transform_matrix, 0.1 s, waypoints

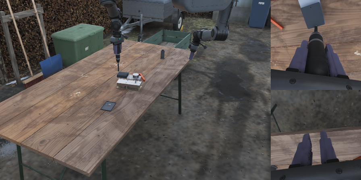R 415 -287 183, 12 13 -98, -72 69 0, 20. L 484 348 299, 0 0 -100, -42 91 -1, 33. Base. Camera -1262 929 975, 81 -34 -48, -38 -92 0
right matrix: -0.678 -0.724 0.123 0.415 -0.713 0.689 0.128 -0.287 -0.178 -0.001 -0.984 0.183; gripper: 0.020
left matrix: -0.907 -0.422 0.003 0.484 -0.422 0.907 -0.005 0.348 -0.001 -0.006 -1.000 0.299; gripper: 0.033
base: 0.000 0.000 0.000

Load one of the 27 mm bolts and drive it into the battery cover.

right matrix: -0.678 -0.724 0.124 0.415 -0.713 0.689 0.129 -0.286 -0.178 -0.001 -0.984 0.183
left matrix: -0.908 -0.420 0.010 0.484 -0.420 0.908 0.004 0.348 -0.010 0.000 -1.000 0.296; gripper: 0.000
